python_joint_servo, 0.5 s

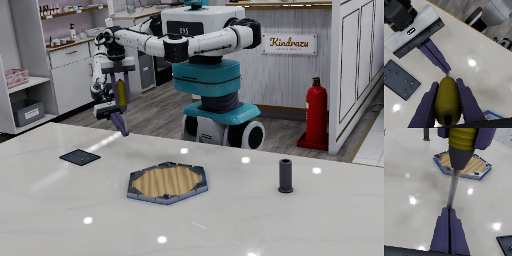R joints 61 70 -101 107 -29 29 -103, 384 -144 71, 15 85 -51, 98 -18 0, 1. L joints 88 -11 -82 76 86 -98 140, 386 -133 210, 0 1 -100, -80 60 1, 34. Torso joints 373. Base. Camera 1464 1359 721, -66 -68 -34, -70 71 -7
right.servo_j([1.060, 1.220, -1.765, 1.869, -0.511, 0.507, -1.805])
right.gripper.move(0.001)
left.servo_j([1.531, -0.195, -1.427, 1.327, 1.499, -1.716, 2.438])
left.gripper.move(0.034)
torso.move(0.373)
base.move(0.000, 0.000, 0.000)

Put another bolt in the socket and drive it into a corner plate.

right.servo_j([1.053, 1.223, -1.758, 1.869, -0.502, 0.511, -1.815])
right.gripper.move(0.000)
left.servo_j([1.536, -0.192, -1.418, 1.333, 1.502, -1.719, 2.440])
left.gripper.move(0.024)
